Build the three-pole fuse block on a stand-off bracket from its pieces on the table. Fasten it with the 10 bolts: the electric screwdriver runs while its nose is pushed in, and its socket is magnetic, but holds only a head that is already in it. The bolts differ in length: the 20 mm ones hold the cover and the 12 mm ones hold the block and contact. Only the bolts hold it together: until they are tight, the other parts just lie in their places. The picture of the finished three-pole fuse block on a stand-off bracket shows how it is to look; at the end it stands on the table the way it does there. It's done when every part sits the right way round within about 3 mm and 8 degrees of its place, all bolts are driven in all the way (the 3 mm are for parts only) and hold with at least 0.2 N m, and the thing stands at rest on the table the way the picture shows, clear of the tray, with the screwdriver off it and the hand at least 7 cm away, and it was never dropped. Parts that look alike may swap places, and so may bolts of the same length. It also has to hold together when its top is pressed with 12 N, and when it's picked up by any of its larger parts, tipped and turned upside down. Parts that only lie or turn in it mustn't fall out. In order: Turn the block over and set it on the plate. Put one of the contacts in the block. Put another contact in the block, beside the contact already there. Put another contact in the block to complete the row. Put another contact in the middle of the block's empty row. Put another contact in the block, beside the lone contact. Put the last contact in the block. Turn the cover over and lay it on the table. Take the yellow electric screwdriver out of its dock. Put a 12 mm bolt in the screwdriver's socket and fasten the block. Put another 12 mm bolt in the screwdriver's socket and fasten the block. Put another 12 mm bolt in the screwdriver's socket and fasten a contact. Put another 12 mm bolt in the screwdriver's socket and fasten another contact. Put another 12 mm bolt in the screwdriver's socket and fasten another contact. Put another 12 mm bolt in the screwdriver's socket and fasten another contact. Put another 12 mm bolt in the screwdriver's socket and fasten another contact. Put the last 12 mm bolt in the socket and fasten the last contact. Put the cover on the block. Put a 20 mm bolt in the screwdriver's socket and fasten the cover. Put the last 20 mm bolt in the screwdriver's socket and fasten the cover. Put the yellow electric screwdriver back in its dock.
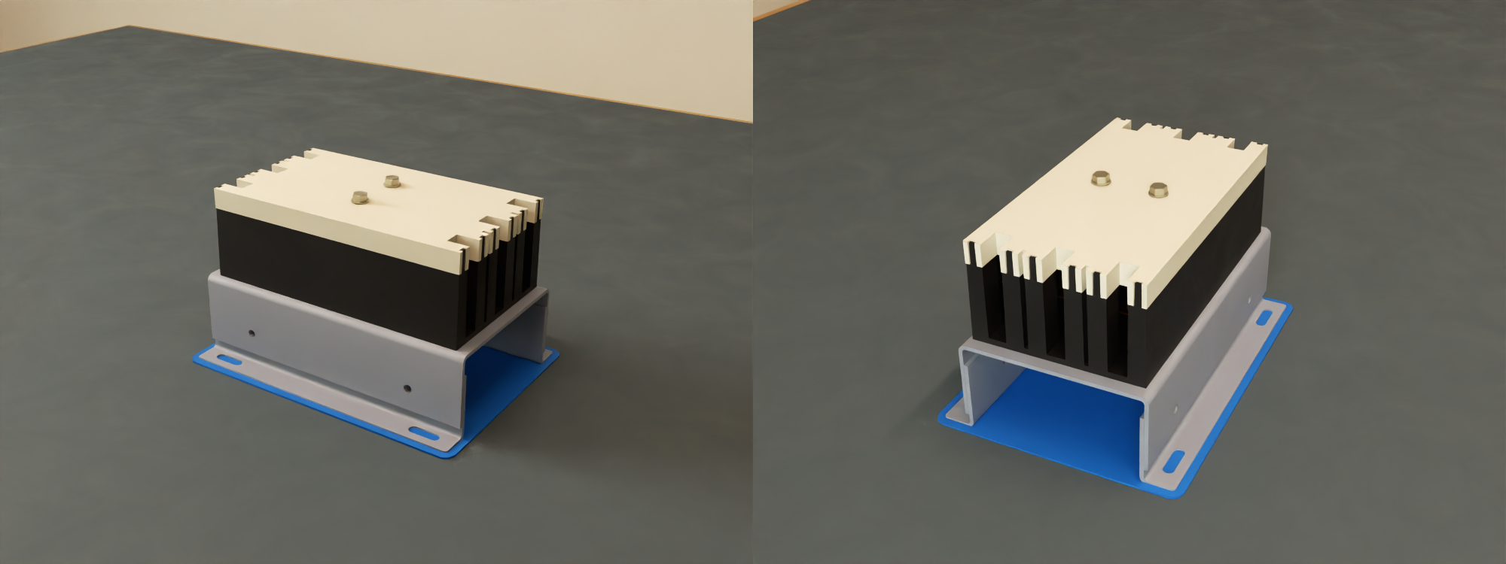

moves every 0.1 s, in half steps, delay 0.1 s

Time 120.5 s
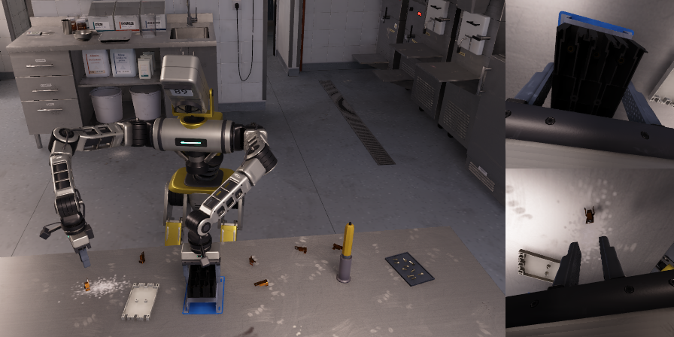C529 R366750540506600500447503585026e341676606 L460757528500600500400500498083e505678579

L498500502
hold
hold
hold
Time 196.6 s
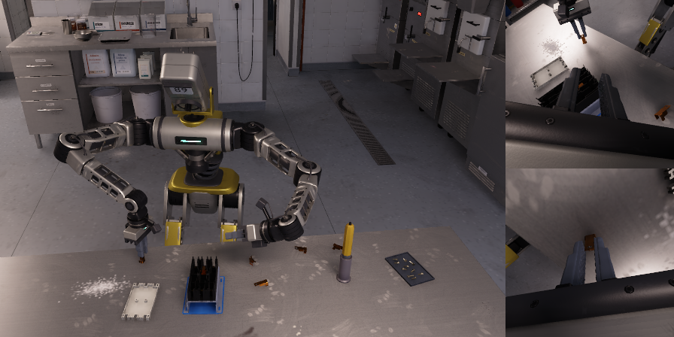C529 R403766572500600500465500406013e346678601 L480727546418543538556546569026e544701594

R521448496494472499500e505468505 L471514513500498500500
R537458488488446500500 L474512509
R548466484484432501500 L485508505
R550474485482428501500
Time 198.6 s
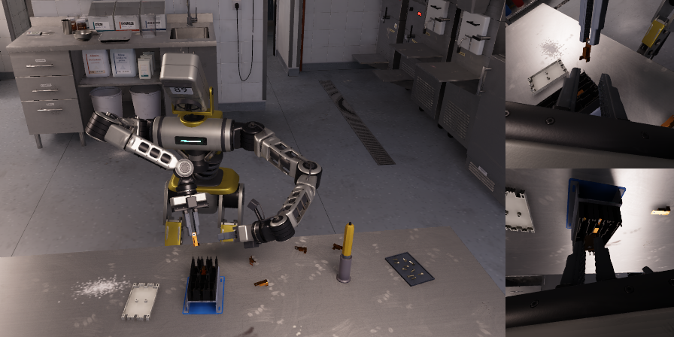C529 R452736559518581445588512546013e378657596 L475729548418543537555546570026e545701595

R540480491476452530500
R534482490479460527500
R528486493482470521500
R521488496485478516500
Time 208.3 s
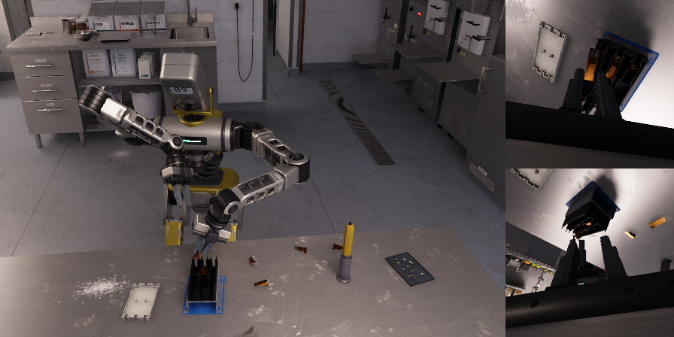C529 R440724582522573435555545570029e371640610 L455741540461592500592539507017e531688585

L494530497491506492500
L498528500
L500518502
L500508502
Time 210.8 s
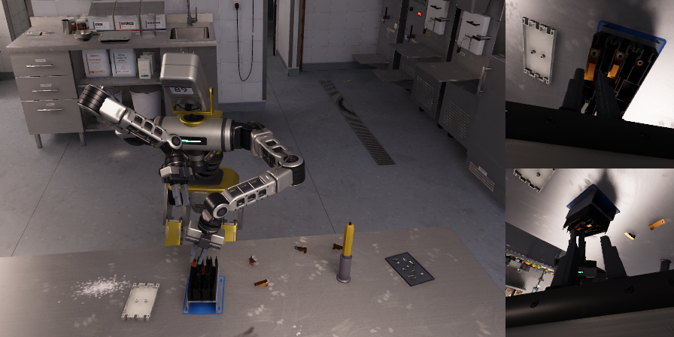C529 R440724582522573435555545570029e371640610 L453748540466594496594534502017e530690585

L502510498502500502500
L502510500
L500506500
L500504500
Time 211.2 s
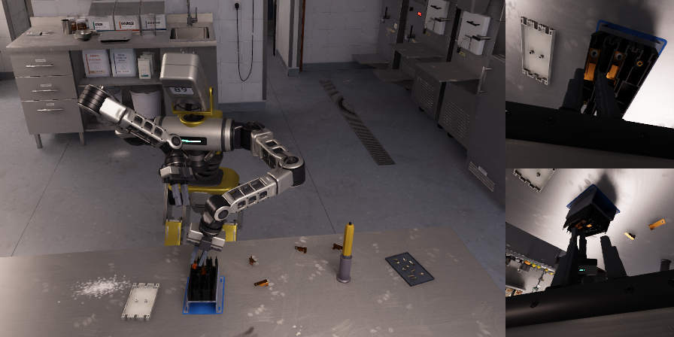C529 R440724582522573436555545570029e371640610 L454749540465594497594535502017e530691585

L500504500
L502504502
L502504502
L502504500500500498500
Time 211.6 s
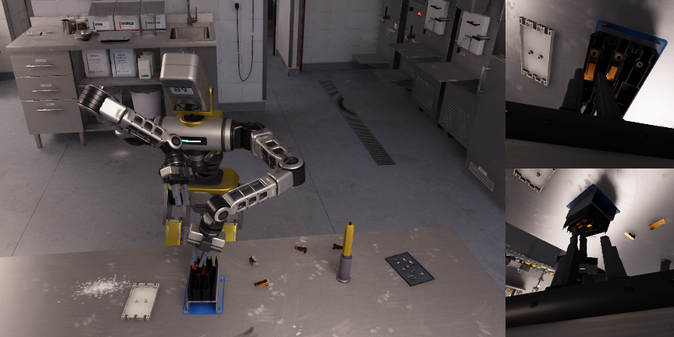C529 R440724582522573435555545570029e371640610 L454750540465594496594535502017e530692585

L502504498499500492500
L498504498499500482500
L496504499501500474500
L496504501501500470500
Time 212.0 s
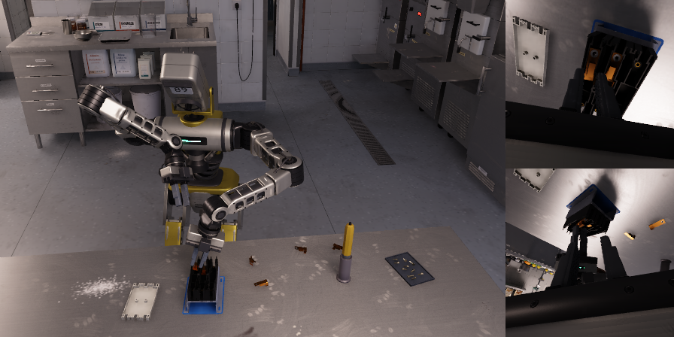C529 R440724582522573435555545570029e371640610 L454751540474596497596526502017e525689583

L496506499500500469500
L496506499500500469500
L496508499502500476500
L496508499503500486500
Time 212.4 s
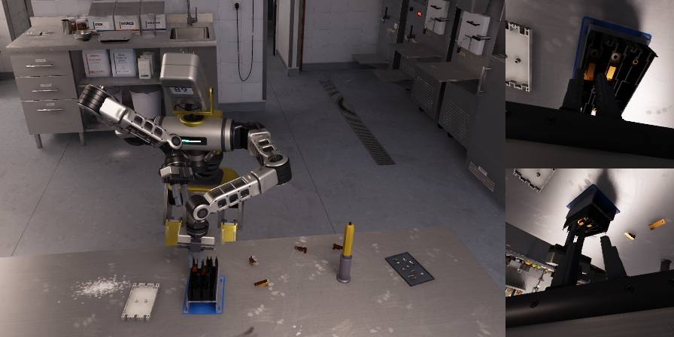C529 R440724582522573435555545570029e371640610 L453753540496600497600505502017e514687579

L498508500505500497500
L500508500
L500506500504500501500
hold
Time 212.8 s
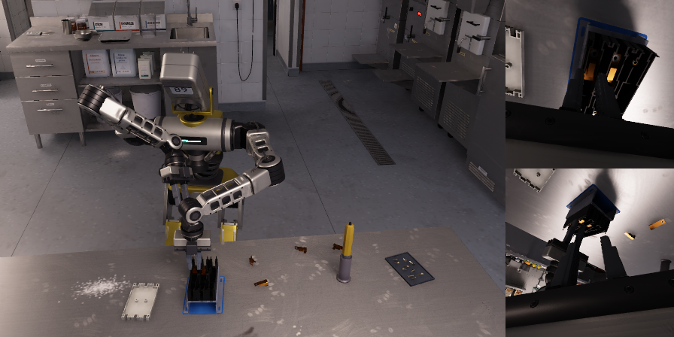C529 R440724582522573435555545570029e371640610 L453754539499600500600501502017e512688579

hold
hold
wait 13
L500500498500500500515
L500500498500500500506
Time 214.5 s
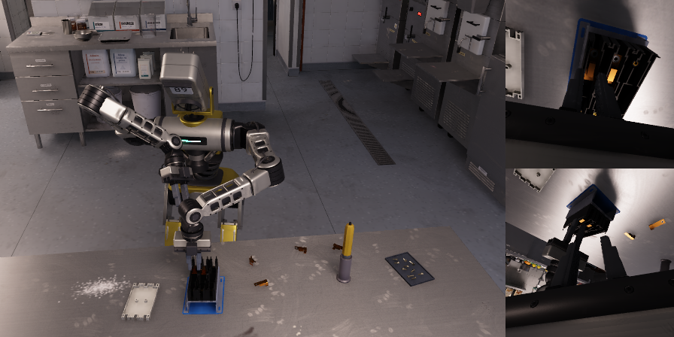C529 R440724582522573435555545570029e371640610 L453755540499600501600501502017e512688579

hold
hold
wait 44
L500498500
L500478502
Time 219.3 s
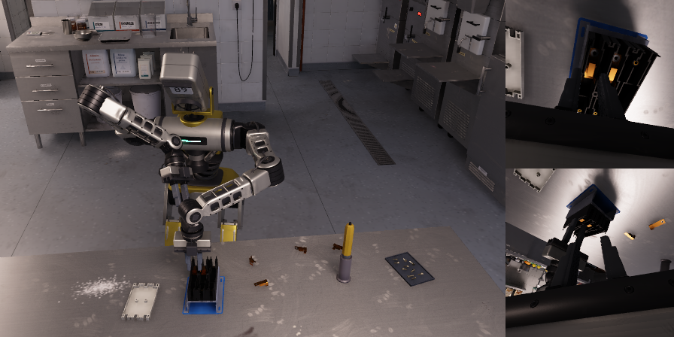C529 R440724582522573435555545570029e371640610 L453754539499600501600501502023e512688579

L500454502
L498440500
L498436500
L498442500e495466503
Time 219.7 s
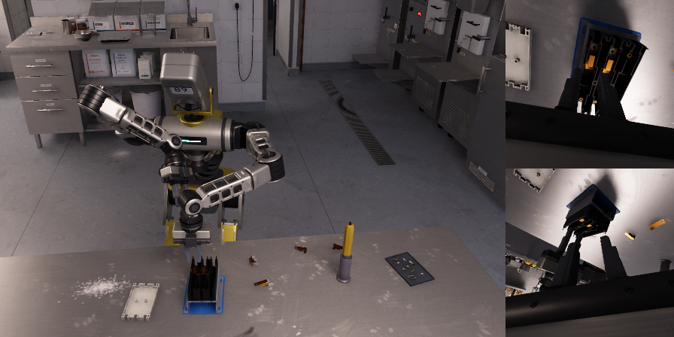C529 R440724582522573435555545570029e371640610 L452743540499600501600501502023e513682580

L498450500
L498470500
hold
hold
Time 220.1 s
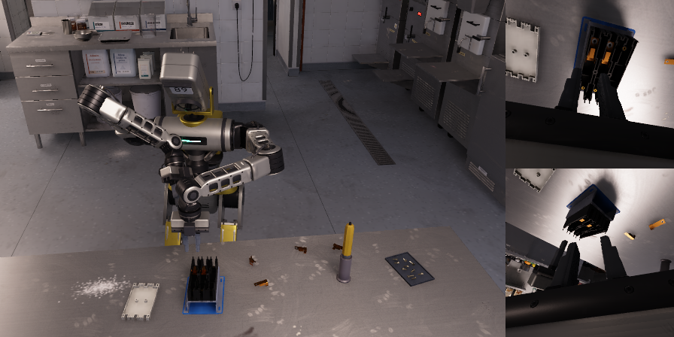C529 R440724582522573435555545570029e371640610 L452736539499600501600501502023e512678580

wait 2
R502500500 L502500500 B500500503
R506500499500498500500 L510500502 B500500513
R518500499500494500500 L528500503500494500500 B500500529
R532500502500490500500 L546500504500490500500 B500500545
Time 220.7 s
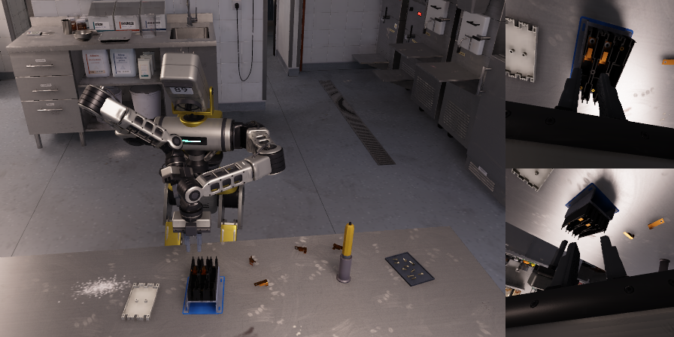C529 R443724582524573436553545572029e374640607 L457736540499600501600501505023e518678584

R540500503500488500500 L557500509500488500500 B500500558
R538500503500488500500 L555500512500488500500 B500500565
R528500505500490500500 L543500512500490500500 B500500568
R515500505 L523500508500494500500 B500500565
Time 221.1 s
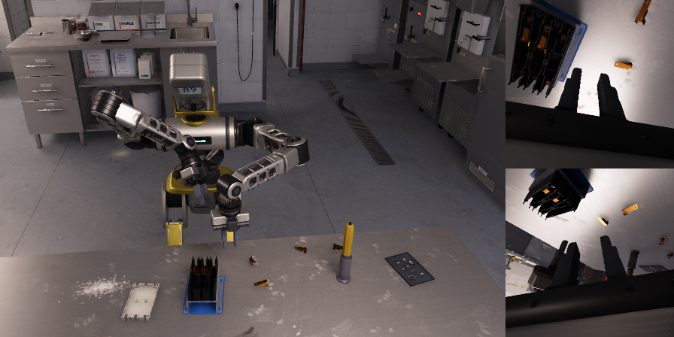C529 R466724585540573445533545583029e391641594 L490736548499600500595501531023e542678604

R504500503 L504498503 B500500558
R491500496500502500500 L485498493500504500500 B500500546
R477500490500508500500 L468500484500508500500 B500500531
R466500486500512500500 L454502475502512498500 B500500514
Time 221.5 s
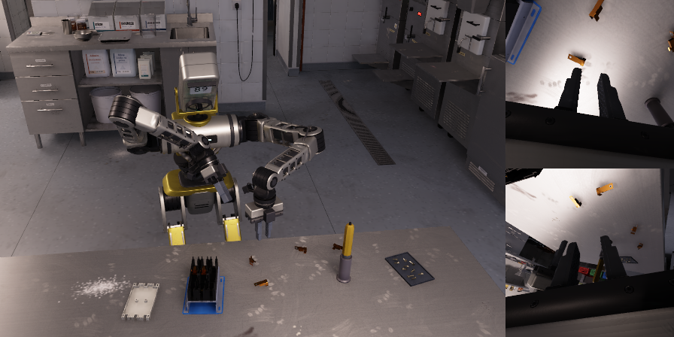C529 R479724590548573452519545587029e402641587 L509736557498600500589502546023e548678617

R462500485500512500500 L448500472502512498500
R466500488500512500500 L452500475500512500500
R479500492500508500500 L468500484
R491500496500504500500e495494505 L487500494498504500500
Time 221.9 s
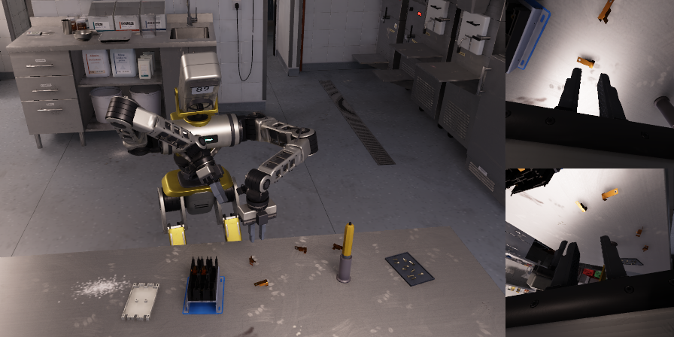C529 R473724587544573448525545586029e398641587 L500736552499600501592501539023e540679611

L496500497
hold
R500500500
hold
hold
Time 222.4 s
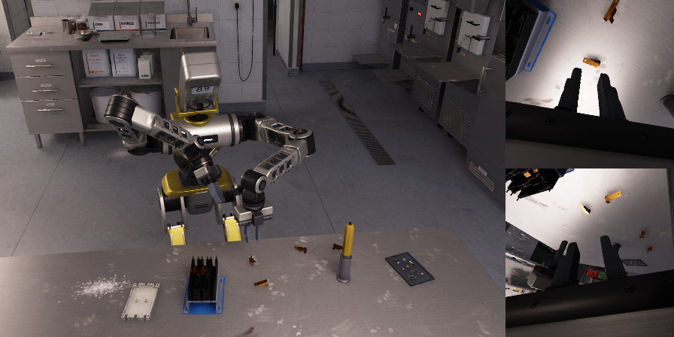C529 R472724587544573448526545585029e398640587 L499736552499600500592501538023e540679611

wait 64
R500500500502502498497 L504502503500498500529
R505500497510514488500 L520506512500482500500
R509500496520530477500 L543512522500462500500
R514498492530542467500 L565518532502446500500
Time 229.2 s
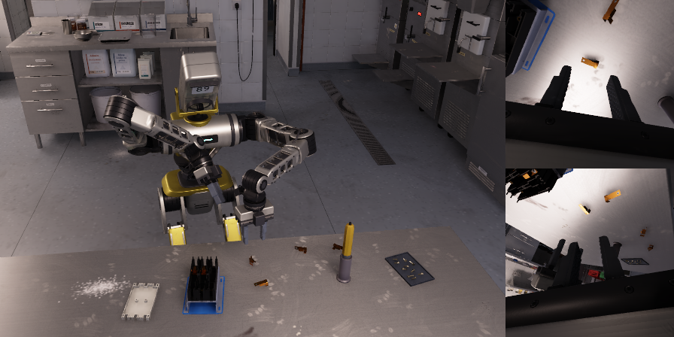C529 R472724587544573449535539585026e397642585 L502737553499600500588501547052e544679614

R516498491537550462500 L578522539502436502500
R516498489540554461500 L582526542502430502500
R518498491542556461500 L585526544502430500500
R518498491542554461500e492532478 L585522544504430501500
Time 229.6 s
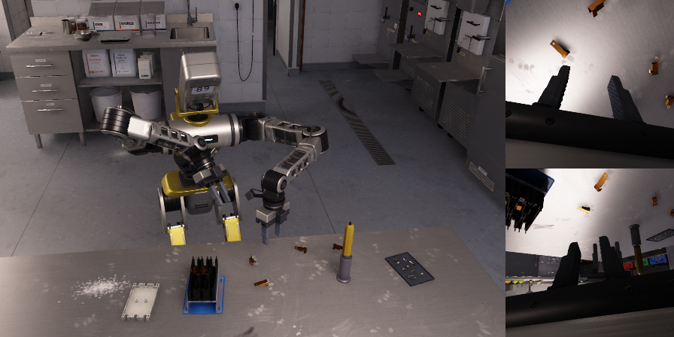C529 R475723585546574451567507574026e395648581 L516741560498600500562501578052e554681622

R518498491542554461500 L584520542504430501500
R518498491542556461500 L583522544502428500500
R518498491541556463500 L585524546502428498500e537506562
R518496491543556463500 L587524547504430499500
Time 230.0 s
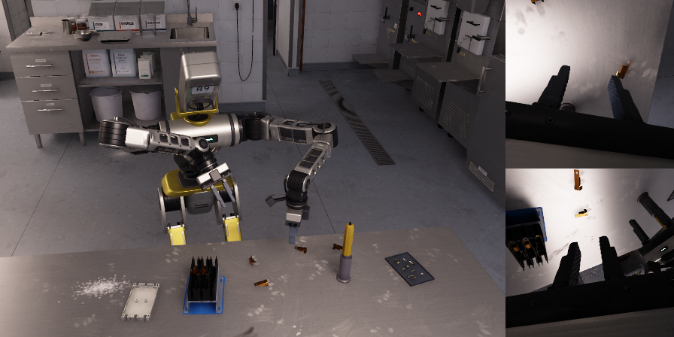C529 R480723583549575456587462531026e393657575 L537747571497600501507500600052e566683639

R516498491543556463500 L586524542502430500500
R516498489543556465500 L586526542502430500500
R518496489543556465500e498530489 L586524542504430501500
R520498489545556466500 L583522538504432499500
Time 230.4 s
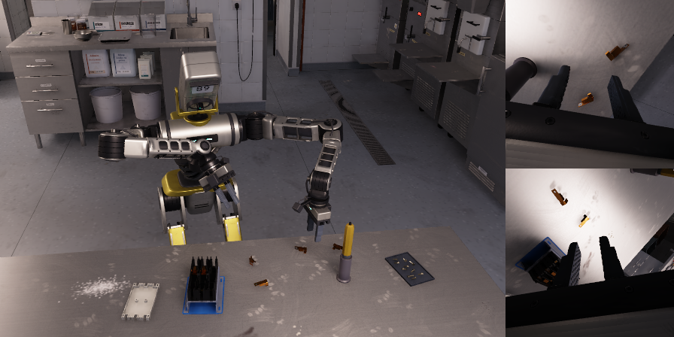C529 R483722581551576460576438479026e392665572 L556752580496600501456497590052e572686651

R520498491547556468500 L577522535504436499500e510504534
R518498489547556468500 L567520533502444498500
R516500491544556470500 L556516529502452500500
R516500491546556470500 L544514524502464500500
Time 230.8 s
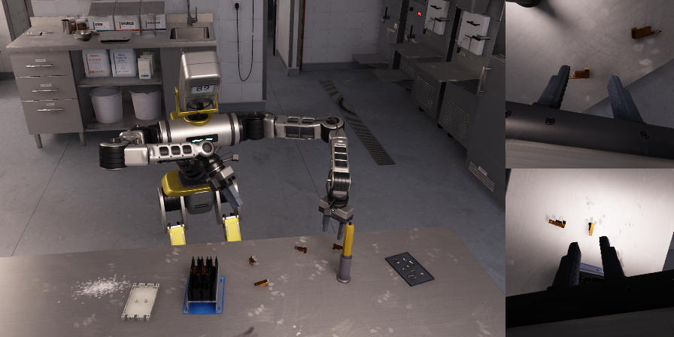C529 R487722579553576464541439432026e393672569 L571756587496600502421496561052e573687658

R518496491546556470500 L533510518502474498500
R516496491548556472500e503528496 L519506510500484498500
R516496491548556472500 L506502503500494500500e500500502
R518496489548556472500
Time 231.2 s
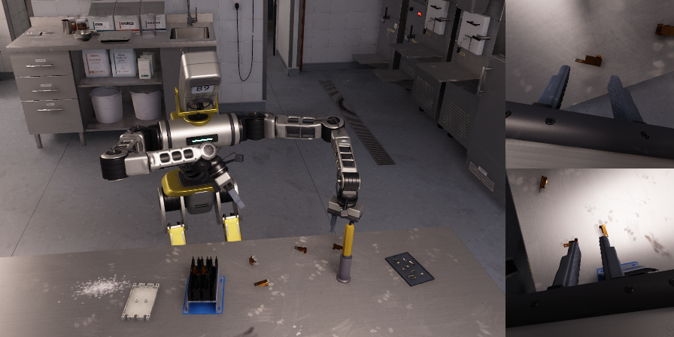C529 R491721577555577468495465407026e393679568 L577759591496600502411495546052e574689660

R518496491548556472500
R518500491547556474500
R518500491547554478500
R516498491542548481500
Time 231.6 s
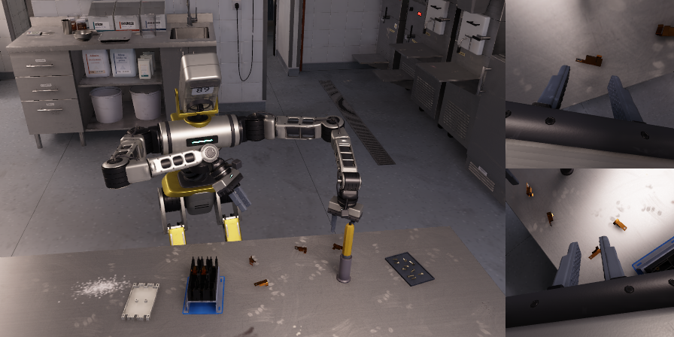C529 R494721575558576471457498410026e395684567 L577758591495600502412495547052e574688660

R513498494536540482500
R509500496527532487500
R507498495520524491500
R505500497511512496500
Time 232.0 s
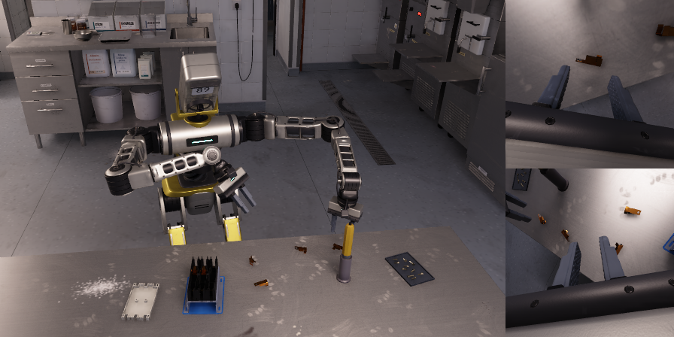C529 R497720573559577474433529432026e397690567 L577758591495600502412495547052e574688660

R502500500
hold
hold
hold
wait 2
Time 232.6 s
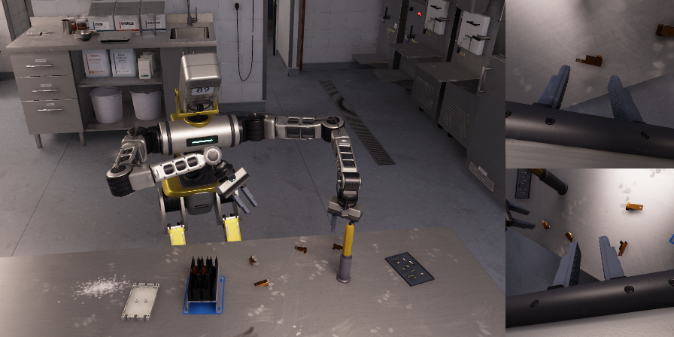C529 R498720573559577475431532435026e397690567 L577758591495600502412495547052e574688660

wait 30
L500502500
L502522502
L501546504
L503560505502500500500
L504560503
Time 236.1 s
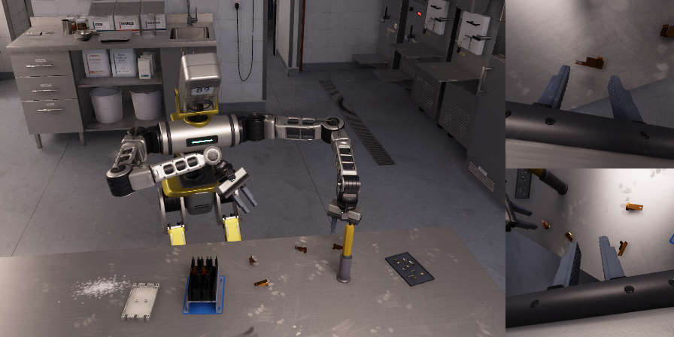C529 R498720573559577475431532435026e397690567 L577765591495600502412495547052e574690659

L502548502
L498532502
L498520502
L498512500
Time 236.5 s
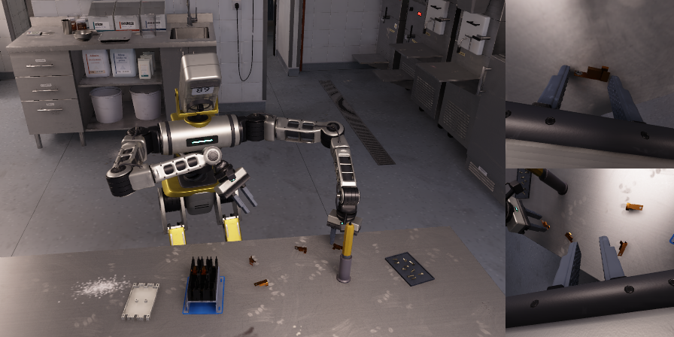C529 R498720573559577475431532435026e397690567 L577774591495600503412494547052e573693657

L500508500
L500502500
hold
hold
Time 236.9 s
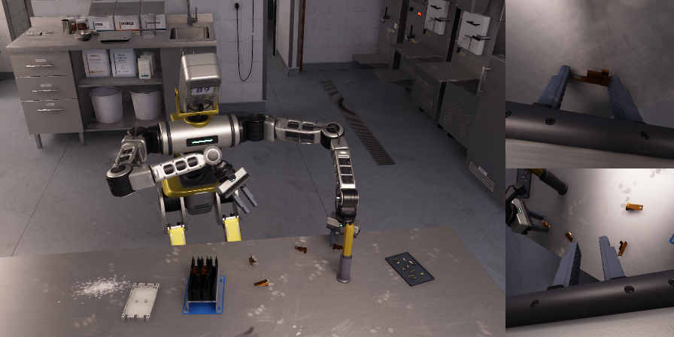C529 R498720573559577475431532435026e397690567 L577775592495600503412495547052e573693657

hold
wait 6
L500500500500500502460
L500500500500500502460
L500500500500500500460
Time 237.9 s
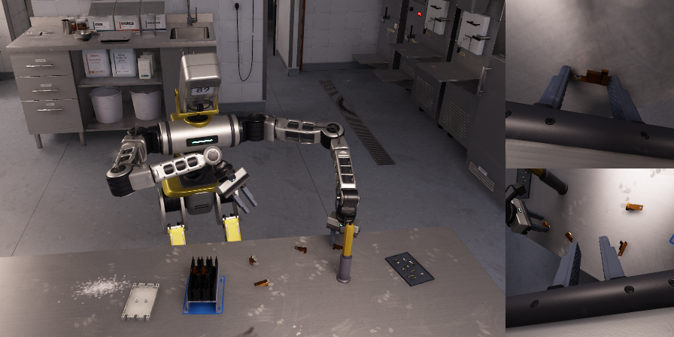C529 R498720573559577475431532435026e397690567 L577775592494600502412494547043e573693657

L500502500500500498490
L500500500500500500490
L500500500500500500490
hold
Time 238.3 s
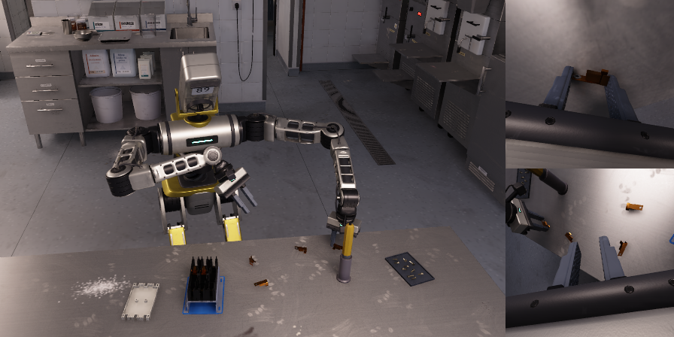C529 R498720573559577475431532435026e397690567 L577775591495600502412494547043e573693657

hold
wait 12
R505506497 L500490500
R513518494 L498466500
R520526491500500498500e512508500 L483446493493506507500
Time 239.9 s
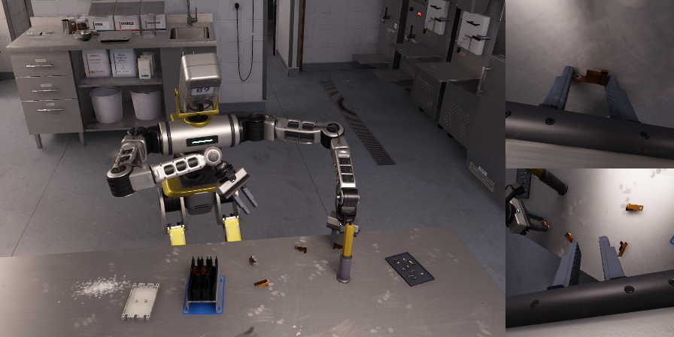C529 R499722572559577475431532435026e398691567 L577772591495600502412494546043e574692658

R518526491 L453442481481516517500
R512520492 L426448470471526525500
R507510497 L411456465464530528500
L407458463460530529500
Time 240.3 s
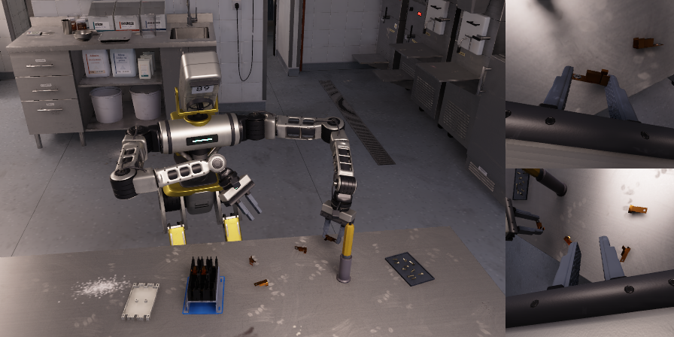C529 R502726571560576475431533435026e400692567 L563761586478597485422492562043e575690664

L407460465456530529500
L405462462453530526500
L405460462451528524500
L405458462451526524500
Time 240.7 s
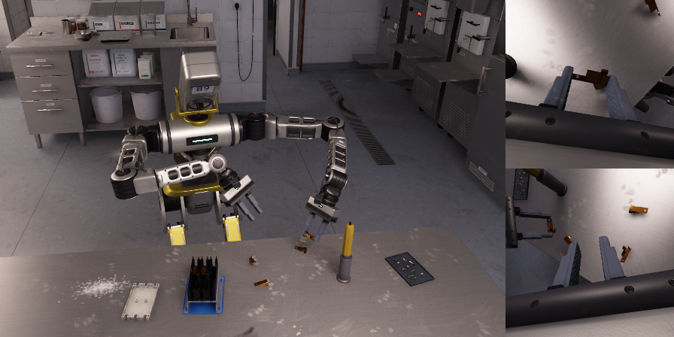C529 R502726571560576475431533435026e400692567 L543752578456581462438503579043e575693669

L408456461449524521500
L411456463448520519500
L415458466448518517500
L420462469451514513500e498516489
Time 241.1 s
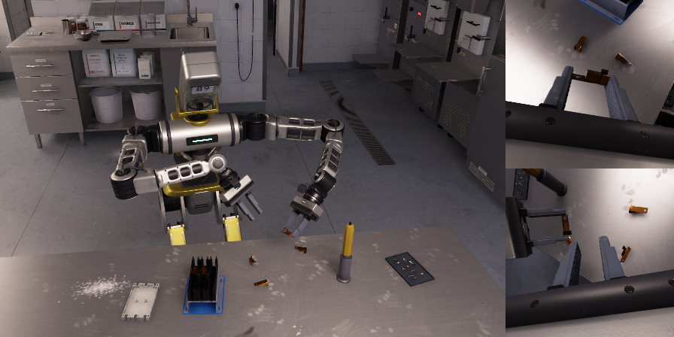C529 R502726571560576475431533435026e400692567 L524742570439556445449526582043e575696669

L432466473457512510500
L445470478464508508500
R500502500 L456478484472506507500
L469484490481504505500
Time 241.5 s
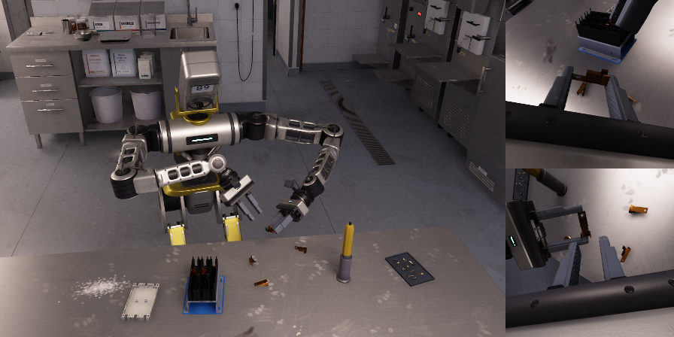C529 R502726571560576475431533435026e400692567 L511736566432536436452544576043e574700666

L487492495
hold
hold
hold
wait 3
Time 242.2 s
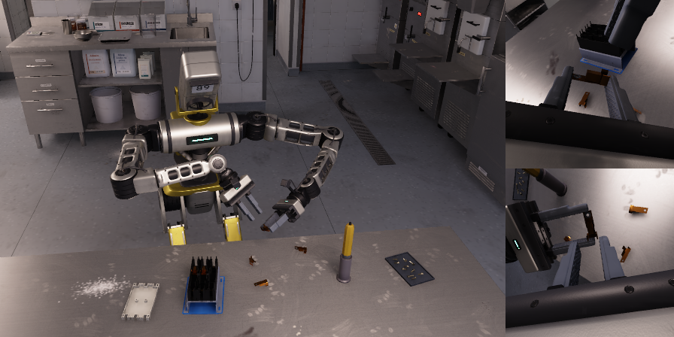C529 R502726571560576475431533435026e400692567 L510735565431533436453547575043e574702666

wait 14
R505506497
R514520490
R521528488500502500500
R520526489
R516520493
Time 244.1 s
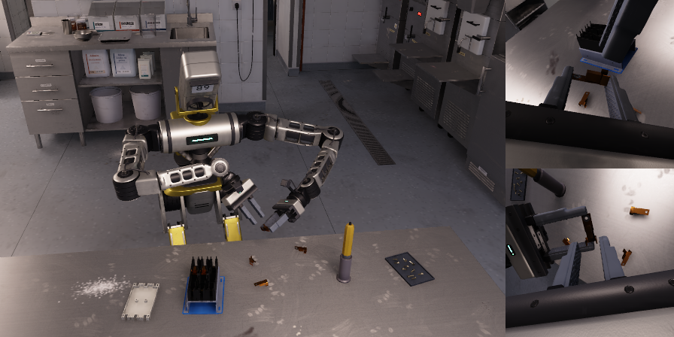C529 R505730569559576474431533436026e403695567 L510735565431533436453547575043e574701666

R509516494
R507510495
R507506497
R504504499
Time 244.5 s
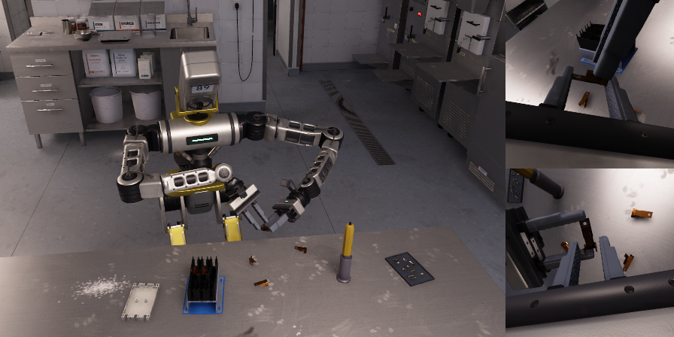C529 R507733568559576474431533436026e404696568 L510735565431533436453547575043e574701666

hold
hold
hold
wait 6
R500500500500500500493
